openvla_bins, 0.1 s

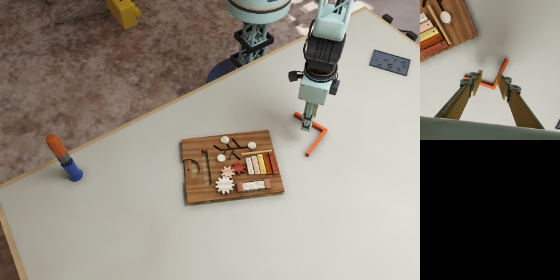R 336 -72 1260, 10 52 85, 40 -80 44, 50. Base. Camera 1103, -1 -55 -83

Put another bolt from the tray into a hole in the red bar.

132 125 130 128 130 125 73 128 128 128
